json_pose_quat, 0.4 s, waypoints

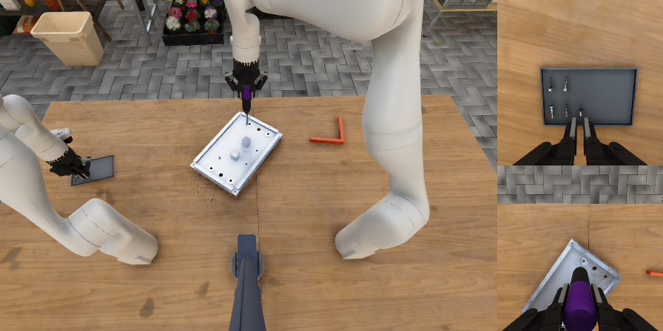R 518 -9 216, 1 0 -100, 0 -100 0, 31. L 316 576 46, 0 0 -100, 24 -97 0, 8. Camera -94 -2 808, 49 -1 -87, -2 -100 0
{"right": {"position": [0.518, -0.009, 0.216], "rotation": [0.001, -1.000, -0.001, -0.005], "gripper": 0.031}, "left": {"position": [0.316, 0.576, 0.046], "rotation": [0.002, -0.993, -0.120, 0.002], "gripper": 0.008}}

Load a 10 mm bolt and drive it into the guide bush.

{"right": {"position": [0.517, -0.010, 0.208], "rotation": [0.004, -1.000, 0.000, -0.005], "gripper": 0.000}}
